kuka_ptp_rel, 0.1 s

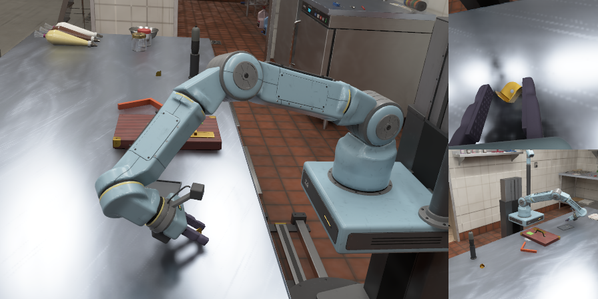R joints -13 67 22 67 -39 121 -15, 498 253 16, -81 -5 -59, -7 100 1, 38. Torso joints 432. Base. Camera 582 1025 586, -14 -89 -43, -99 12 7

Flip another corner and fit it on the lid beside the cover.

PTP_REL {A1 -0.01, A2 -0.04, A3 0.00, A4 0.07, A5 0.05, A6 -0.07, A7 0.05}
GRIP(26.1)
